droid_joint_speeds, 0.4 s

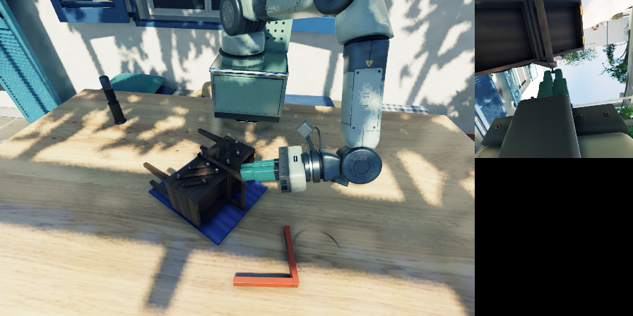R joints -41 71 -14 83 -45 83 -29, 459 38 146, 1 -97 -25, 100 1 0, 6. Camera 816 61 502, -74 -9 -66, -14 99 1

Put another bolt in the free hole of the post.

[-0.01, 0.01, -0.01, 0.00, 0.00, -0.01, 0.03, 0.78]
